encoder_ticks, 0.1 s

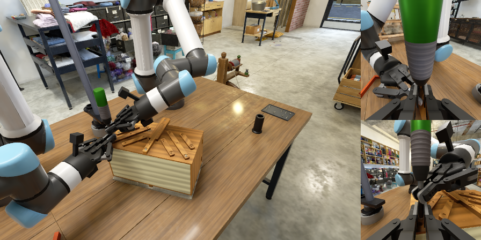R joints -8 8 129 47 28 -1, 320 -109 195, -33 94 0, 94 33 0, 9. L joints 24 7 119 114 26 77, 321 -82 231, -45 -78 -43, -86 50 0, 9. Camera 854 -306 619, -58 58 -57, 72 70 -3
1953,2143,3520,2581,2366,2042,9,2326,2128,3403,3350,2348,2920,9

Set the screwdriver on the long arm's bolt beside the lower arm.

1938,2114,3552,2601,2338,2054,0,2329,2145,3357,3239,2364,2831,0
